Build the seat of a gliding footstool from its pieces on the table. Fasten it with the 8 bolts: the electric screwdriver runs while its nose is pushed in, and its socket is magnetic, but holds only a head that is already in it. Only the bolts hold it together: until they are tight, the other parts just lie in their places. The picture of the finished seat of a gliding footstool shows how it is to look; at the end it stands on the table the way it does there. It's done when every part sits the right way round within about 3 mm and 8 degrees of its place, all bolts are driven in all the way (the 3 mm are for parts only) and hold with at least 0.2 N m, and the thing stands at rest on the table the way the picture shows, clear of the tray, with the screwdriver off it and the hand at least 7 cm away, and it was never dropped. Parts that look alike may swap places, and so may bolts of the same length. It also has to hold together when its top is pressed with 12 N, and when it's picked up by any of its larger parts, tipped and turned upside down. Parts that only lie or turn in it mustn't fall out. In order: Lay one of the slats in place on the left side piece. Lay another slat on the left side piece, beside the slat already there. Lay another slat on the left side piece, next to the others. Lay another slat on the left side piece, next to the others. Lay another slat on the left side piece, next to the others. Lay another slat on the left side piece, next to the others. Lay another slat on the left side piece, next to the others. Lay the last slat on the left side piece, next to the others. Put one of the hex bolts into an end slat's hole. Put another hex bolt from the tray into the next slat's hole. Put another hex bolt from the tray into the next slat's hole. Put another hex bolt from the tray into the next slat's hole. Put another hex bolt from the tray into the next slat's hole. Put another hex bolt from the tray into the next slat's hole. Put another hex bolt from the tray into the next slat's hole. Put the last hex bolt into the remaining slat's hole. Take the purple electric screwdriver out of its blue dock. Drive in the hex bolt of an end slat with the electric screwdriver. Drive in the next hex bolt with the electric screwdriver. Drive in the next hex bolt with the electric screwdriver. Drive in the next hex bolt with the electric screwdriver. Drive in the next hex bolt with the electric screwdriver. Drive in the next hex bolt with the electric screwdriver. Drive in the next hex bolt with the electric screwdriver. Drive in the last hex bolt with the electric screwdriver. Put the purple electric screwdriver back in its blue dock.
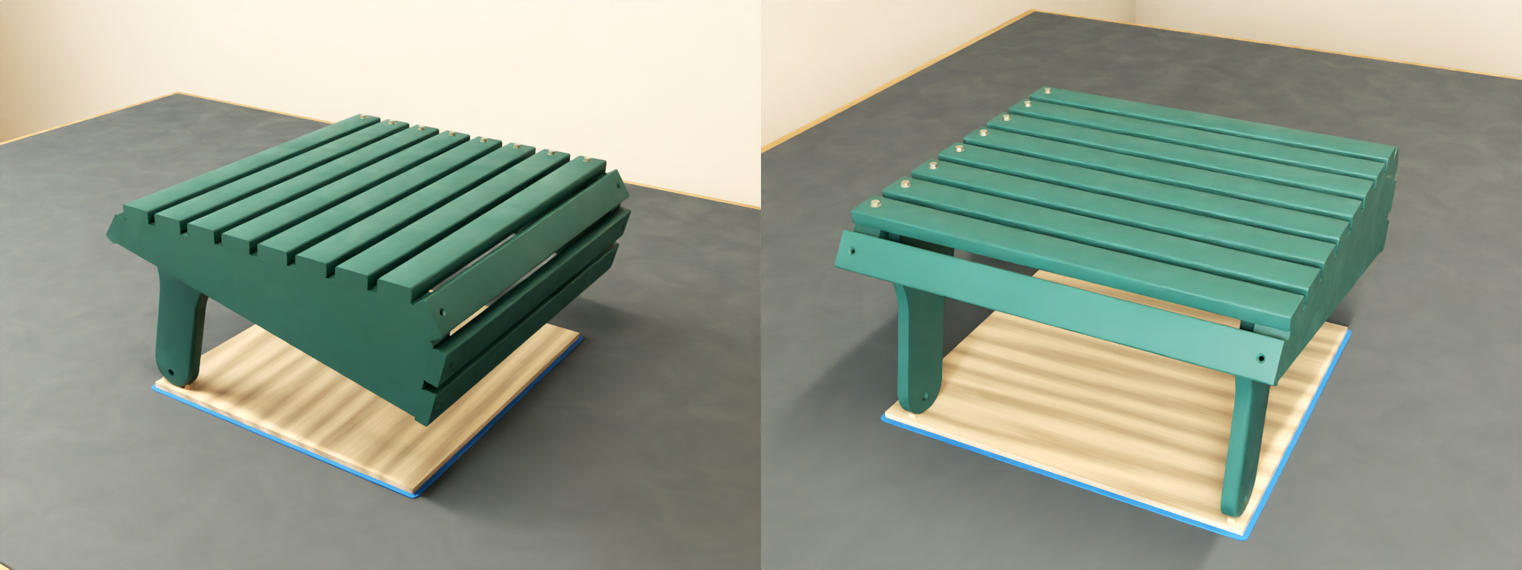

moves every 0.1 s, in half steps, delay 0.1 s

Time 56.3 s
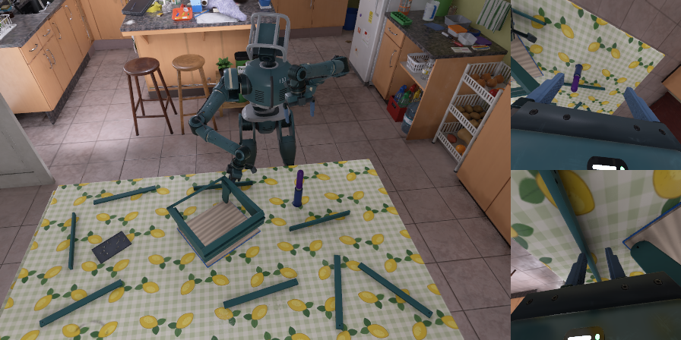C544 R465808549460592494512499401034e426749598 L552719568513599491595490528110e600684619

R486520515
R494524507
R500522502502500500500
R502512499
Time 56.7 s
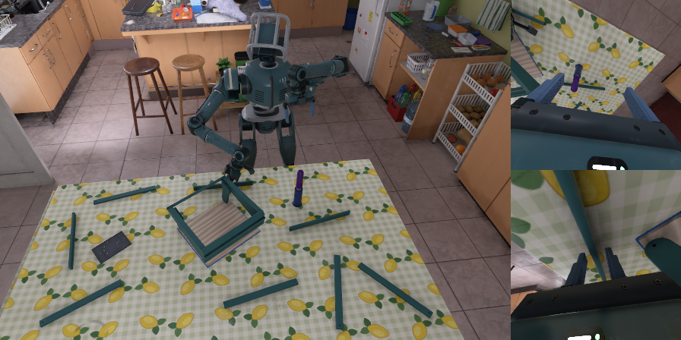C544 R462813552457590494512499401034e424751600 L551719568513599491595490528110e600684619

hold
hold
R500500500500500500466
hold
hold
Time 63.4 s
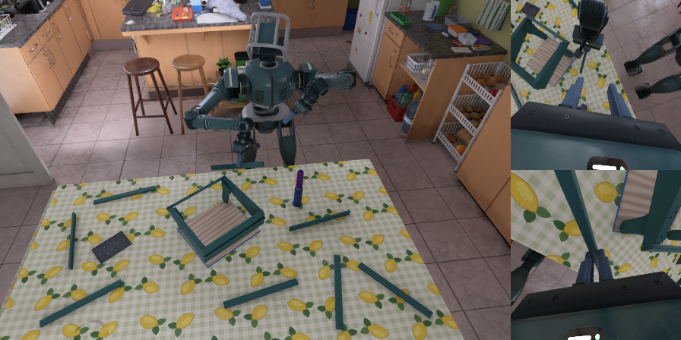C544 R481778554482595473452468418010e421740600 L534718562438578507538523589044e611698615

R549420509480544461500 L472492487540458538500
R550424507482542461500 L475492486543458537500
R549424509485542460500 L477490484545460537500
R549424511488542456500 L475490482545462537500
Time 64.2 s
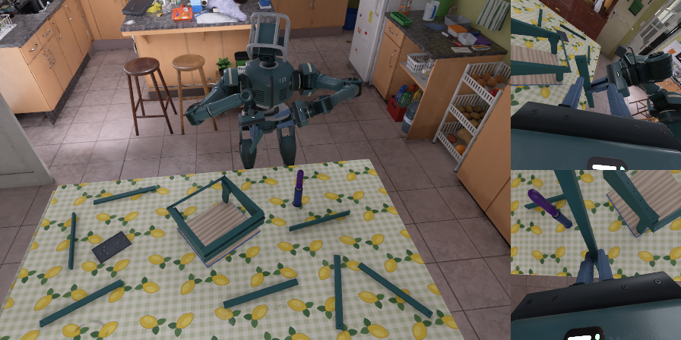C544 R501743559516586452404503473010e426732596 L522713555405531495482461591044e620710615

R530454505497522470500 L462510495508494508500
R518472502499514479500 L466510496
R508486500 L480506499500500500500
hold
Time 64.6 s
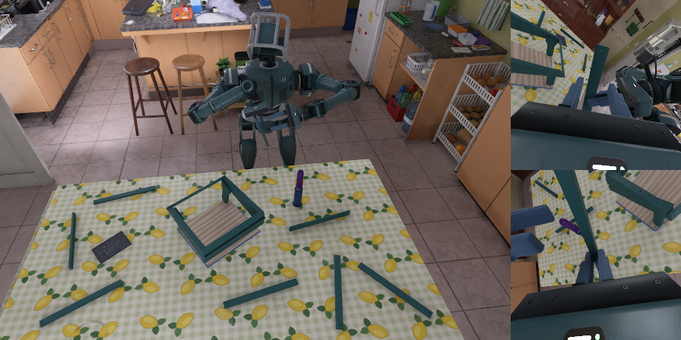C544 R507732560526580446404525490010e429729595 L514715553403525491480451585044e617712613

hold
hold
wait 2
B501500499
B508499490
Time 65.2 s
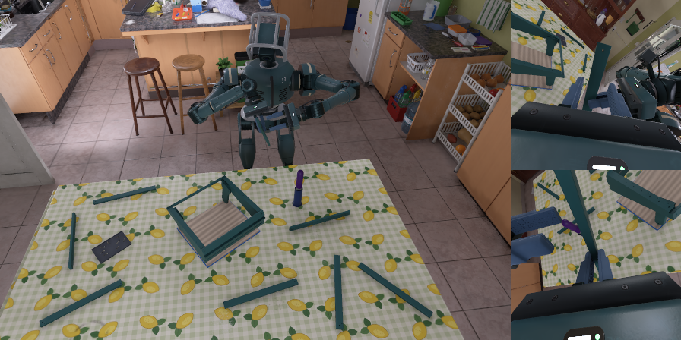C544 R507731560527580446404525490010e429729594 L514715553404525491480451585044e617712613

R500500500 B519496476
B531493460
B541490447
B549488438
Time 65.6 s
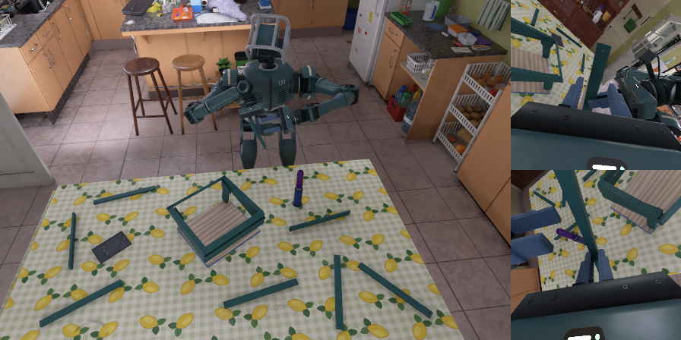C544 R499731554523580444403525496010e423729593 L504714547403525497485451586044e611712599

B553487433
B553487432
B550488435
B545489442
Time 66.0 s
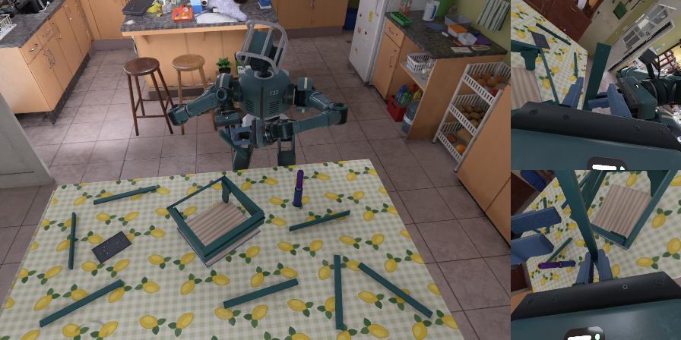C544 R469731537512580441405525516010e403729591 L473715529405525517503451587044e588712559

B537491452
B526494466
B513497482
hold
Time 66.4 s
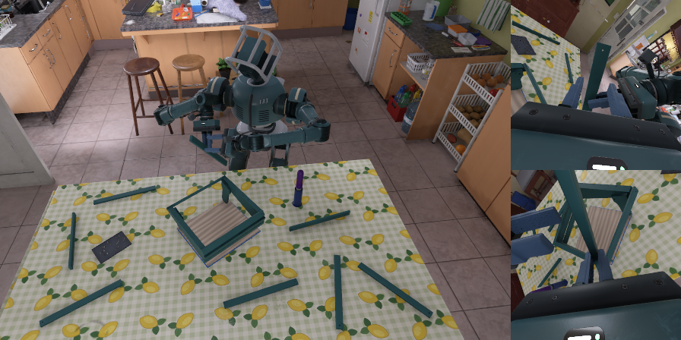C544 R445732529503580440408526530010e387729592 L447715520408525531516451586044e566712533

hold
L502498500
hold
hold
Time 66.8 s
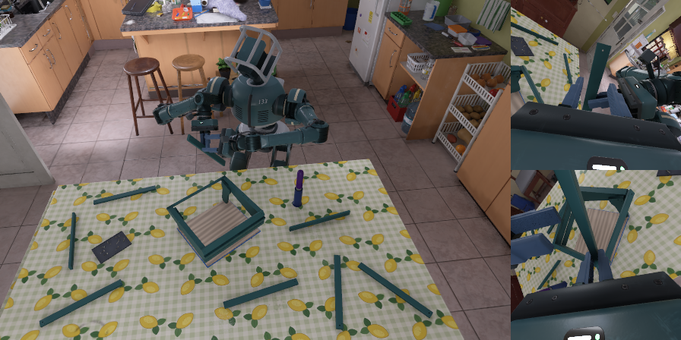C544 R444731529502580440408525530010e387729593 L447715521408525532516451586044e565712532

hold
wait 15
L498500500
L487502503
L472506508
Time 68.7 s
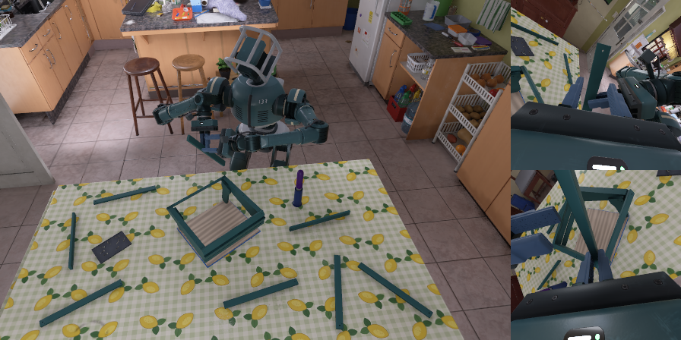C544 R444731529502580440408525530010e387729593 L446715520408525532516451586044e565712532

L467508509
L470508507
L476506507
L480506506
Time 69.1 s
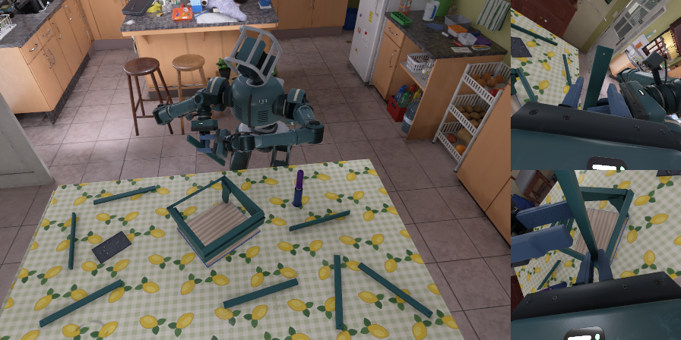C544 R444731529502580440408525530010e387729593 L440716522409525532517451586044e560712531

L489504504
L496502501
hold
L500500500498500500460
L500500500498500500460
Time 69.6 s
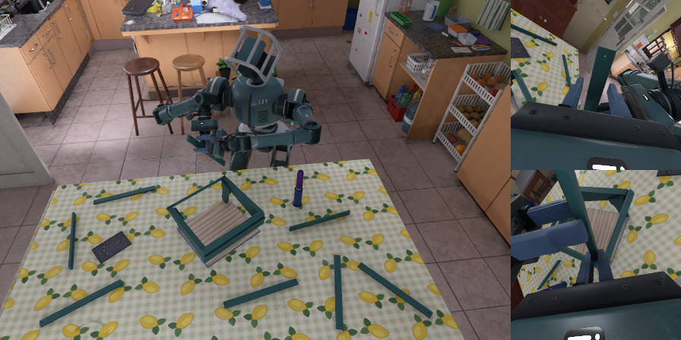C544 R444731529502580440408525530010e387729593 L437717523409525532516451586044e557712531

L500500500500500500460
L500500500500500500466
hold
hold
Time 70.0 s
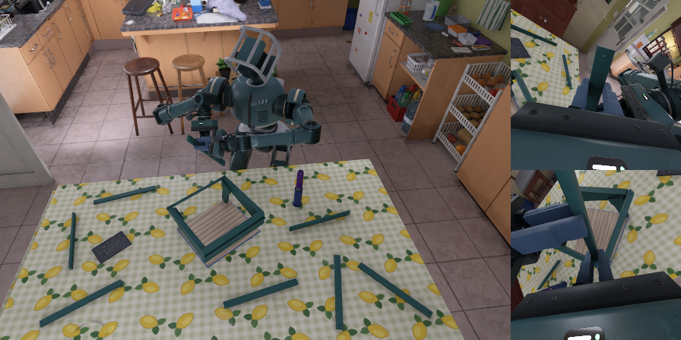C544 R444731529502580440408525530010e387729593 L437717523409525532516452586026e557712531

hold
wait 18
R500500502500500500524
hold
hold
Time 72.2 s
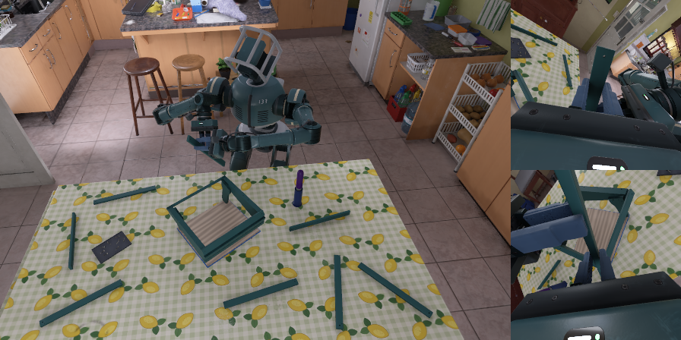C544 R444731529502580440408525530019e387729593 L437717523409525531516452586025e557712531

hold
hold
R501492506 L501502496
R501482515e497480505 L501508488
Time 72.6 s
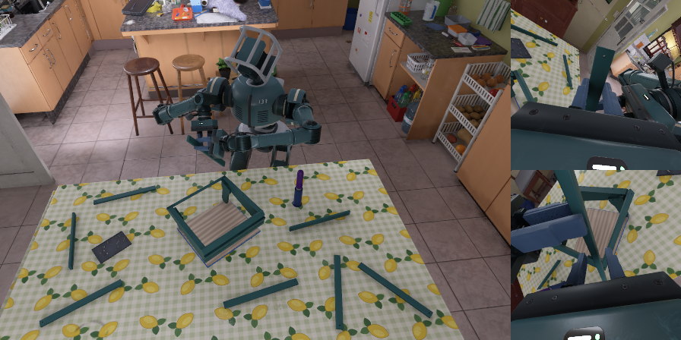C544 R444731529502580440408525530034e387729593 L437717523409525531516452586025e558712531

R500468527e490462516 L500498490487506501500
R498458536e487450522 L501480496469516499500
R479466545507506497500e479450536 L503474503456524496500
R454484547515514495500e471456553 L510482502448528496500
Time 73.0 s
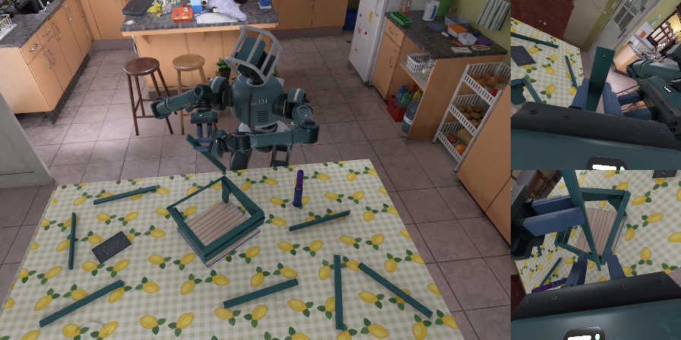C544 R443724536502580440408525531034e385722596 L438715521411531534523466591025e555711531

R437504543522520493500e470474557 L512498501443532497500
R429512539527524492500e472480557 L512506501443536497500
R425516540528524494500e475486554 L512520503446538496500
R421514539528526494500e477486554 L512534503446540496500
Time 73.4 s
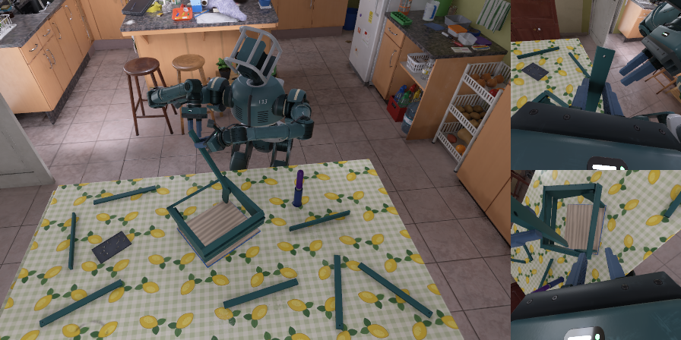C544 R429725545498589455416523549034e379715608 L441716522422549539546504588025e549707533

R423516540526526496500e481482555 L512542501448540496500
R426518545525528498500e483480556 L515550497448542494500
R426518546527528500500e488482551 L517554498450544493500
R424518544527528500500e491484547 L516556500452546493500
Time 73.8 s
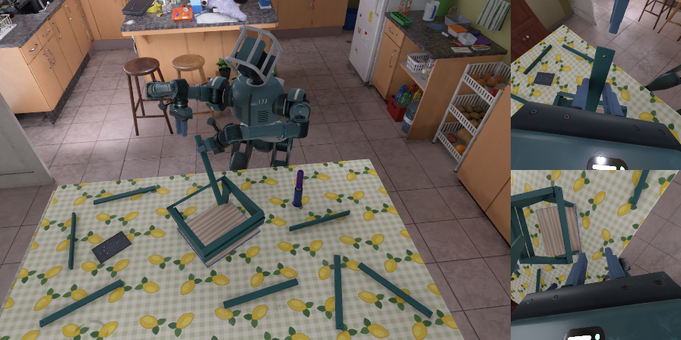C544 R412729554494596474429514569034e374712620 L444726522436567538571533561025e544706534

R429516541524526501500e494486542 L515556497453548491500
R437512535520524503500e498484534 L513552499455550492500
R451510528516518502500 L515550499457550490500
R464506521512514503500e498492516 L517550498458552488500
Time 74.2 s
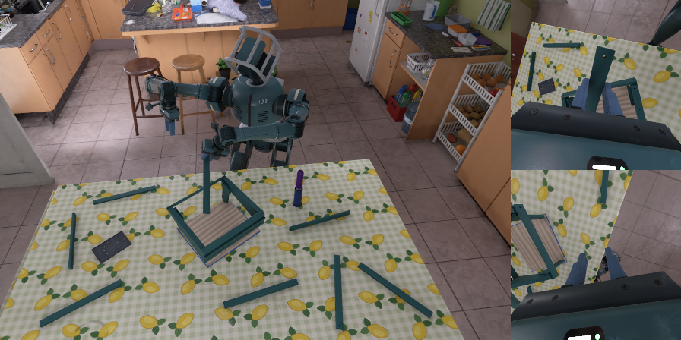C544 R397732563490599492443501582034e373708629 L447738521454583532589543517025e540707534

R479504510508508502500 L515552495460552487500
L515552495463554483500
R500502500 L517554496465554482500
L517552496467556482500
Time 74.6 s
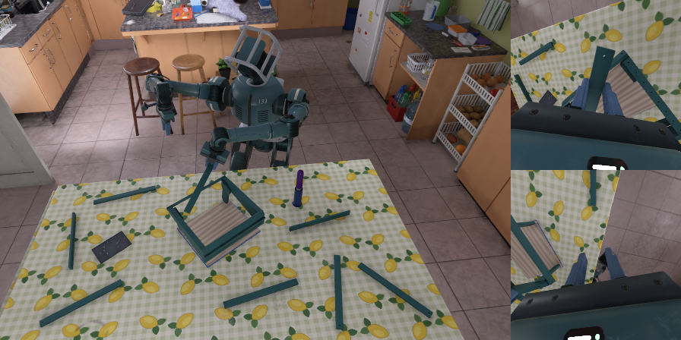C544 R393733565490599498447497585034e373707631 L451750520474595520590531469025e535707535

L517554496468556478500
L515556495470554477500e471500512
L511554496478544481500
L507548496487532485500
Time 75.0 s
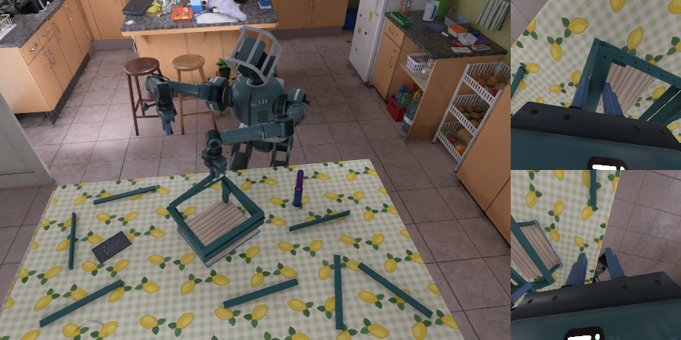C544 R393733565489599498447496585034e373708631 L455762518496600504571506430025e529708537

R500498500 L505542497494518492500
L502538499497506497500
L500526500
hold
